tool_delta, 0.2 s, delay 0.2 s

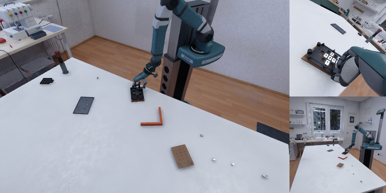R -25 764 830, 1 98 -18, -100 0 -7, 4, tips 18 32 107, 18 58 108, 6 44 69. Base. Camera 780, 1 71 70, 100 -2 0

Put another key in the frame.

R499499502500500500498t500501499i500497499m500500500 B500500500
